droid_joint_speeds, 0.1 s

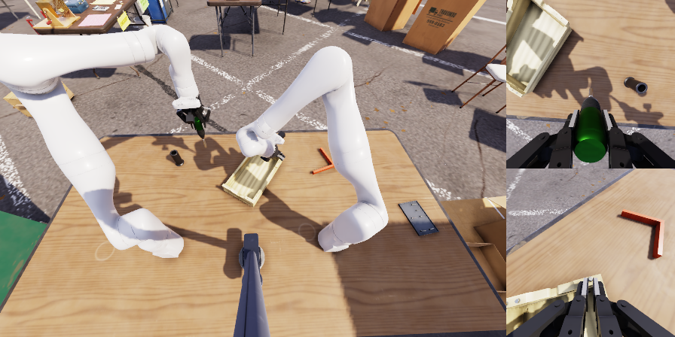R joints 28 46 -35 109 69 72 27, 460 -147 857, 42 -48 -77, -74 -67 1, 6. L joints -24 38 -70 86 36 81 128, 495 212 1027, -1 0 -100, -8 100 0, 32. Camera -90 -2 1573, 54 -2 -84, -3 -100 0

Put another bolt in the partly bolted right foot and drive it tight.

[0.01, 0.01, 0.01, 0.00, 0.01, 0.00, -0.01, 1.00, 0.00, 0.00, 0.00, 0.00, 0.00, 0.00, 0.00, 1.00]
